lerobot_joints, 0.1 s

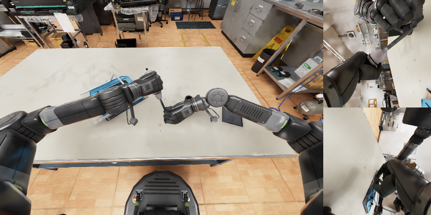R joints 69 48 -71 114 113 -46 -116, 430 -15 823, 49 63 -60, -79 61 0, 0, tips 20 40 107, 19 52 108, 6 45 63, -11 43 57, -22 42 51. L joints 73 44 -71 127 17 -45 -2, 538 33 920, 88 -6 -47, -7 97 -24, 0, tips 36 -63 103, 20 -35 72, 6 -34 71, -9 -30 66, -21 -28 65. Torso joints 180. Base. Camera 157 1 1251, 59 1 -81, 1 -100 0
{"right_j1.pos": 69.4, "right_j2.pos": 47.9, "right_j3.pos": -71.2, "right_j4.pos": 114.0, "right_j5.pos": 112.7, "right_j6.pos": -45.7, "right_j7.pos": -116.1, "right_grip.pos": 0, "right_thumb_x.pos": 19.8, "right_thumb_y.pos": 40.3, "right_thumb_z.pos": 106.6, "right_index_x.pos": 19.1, "right_index_y.pos": 52.0, "right_index_z.pos": 107.8, "right_middle_x.pos": 6.3, "right_middle_y.pos": 45.0, "right_middle_z.pos": 63.2, "right_ring_x.pos": -10.5, "right_ring_y.pos": 42.9, "right_ring_z.pos": 56.6, "right_little_x.pos": -22.1, "right_little_y.pos": 41.9, "right_little_z.pos": 51.2, "left_j1.pos": 73.1, "left_j2.pos": 43.7, "left_j3.pos": -70.5, "left_j4.pos": 126.6, "left_j5.pos": 17.0, "left_j6.pos": -45.0, "left_j7.pos": -2.4, "left_grip.pos": 0, "left_thumb_x.pos": 35.6, "left_thumb_y.pos": -62.7, "left_thumb_z.pos": 103.0, "left_index_x.pos": 19.6, "left_index_y.pos": -35.3, "left_index_z.pos": 71.5, "left_middle_x.pos": 5.7, "left_middle_y.pos": -34.0, "left_middle_z.pos": 71.1, "left_ring_x.pos": -8.9, "left_ring_y.pos": -29.6, "left_ring_z.pos": 66.3, "left_little_x.pos": -21.2, "left_little_y.pos": -28.4, "left_little_z.pos": 65.4, "t1.pos": 180.0, "forward.pos": 0.0, "left.pos": 0.0, "turn_left.pos": 0.0}

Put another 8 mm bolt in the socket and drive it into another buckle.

{"right_j1.pos": 69.6, "right_j2.pos": 47.9, "right_j3.pos": -71.1, "right_j4.pos": 114.0, "right_j5.pos": 112.7, "right_j6.pos": -45.6, "right_j7.pos": -115.9, "right_grip.pos": 0, "right_thumb_x.pos": 21.2, "right_thumb_y.pos": 60.8, "right_thumb_z.pos": 91.4, "right_index_x.pos": 24.3, "right_index_y.pos": 33.1, "right_index_z.pos": 92.7, "right_middle_x.pos": 6.3, "right_middle_y.pos": 45.4, "right_middle_z.pos": 62.7, "right_ring_x.pos": -10.4, "right_ring_y.pos": 42.9, "right_ring_z.pos": 55.7, "right_little_x.pos": -21.7, "right_little_y.pos": 41.5, "right_little_z.pos": 51.2, "left_j1.pos": 72.2, "left_j2.pos": 43.4, "left_j3.pos": -70.8, "left_j4.pos": 126.1, "left_j5.pos": 16.7, "left_j6.pos": -44.5, "left_j7.pos": -2.2, "left_grip.pos": 0, "left_thumb_x.pos": 34.2, "left_thumb_y.pos": -64.9, "left_thumb_z.pos": 101.6, "left_index_x.pos": 20.7, "left_index_y.pos": -45.4, "left_index_z.pos": 54.6, "left_middle_x.pos": 4.7, "left_middle_y.pos": -45.0, "left_middle_z.pos": 55.1, "left_ring_x.pos": -10.7, "left_ring_y.pos": -43.7, "left_ring_z.pos": 54.4, "left_little_x.pos": -21.6, "left_little_y.pos": -40.3, "left_little_z.pos": 46.4, "t1.pos": 180.1, "forward.pos": -0.1, "left.pos": 0.1, "turn_left.pos": 0.0}
